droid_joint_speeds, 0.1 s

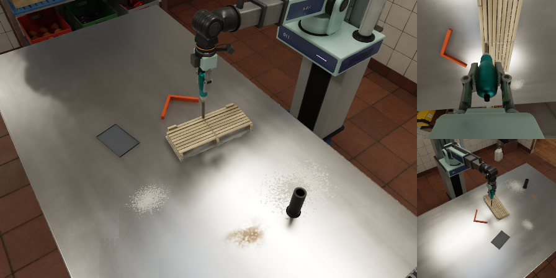R joints -4 100 81 81 0 -97 11, 673 47 214, 6 -1 -100, 12 99 0, 34. Torso joints 605. Base. Camera 1202 821 987, -38 -54 -75, -82 58 0

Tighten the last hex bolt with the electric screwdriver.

[-0.01, 0.00, 0.001, 0.001, 0.00, 0.00, 0.01, 0.75, -0.001, 0.000, 0.000, 0.00]
